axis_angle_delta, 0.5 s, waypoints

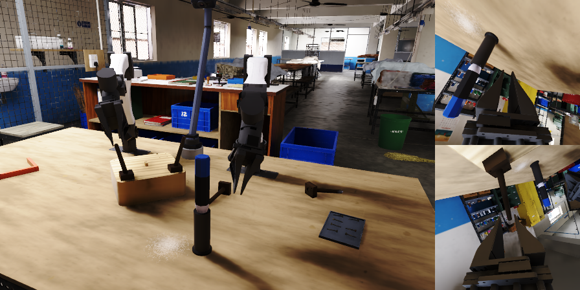R 455 -12 951, 67 61 -42, -59 78 18, 27. L 475 384 882, 66 9 -75, -37 90 -22, 15. Camera 1135 604 1220, -88 -37 -30, -39 92 2

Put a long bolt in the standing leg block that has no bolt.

right position: 0.0 0.0 0.0; rotation: 0.21 -0.96 0.18 0.1
left position: -6.6 13.0 -2.6; rotation: -0.04 0.30 0.95 31.4
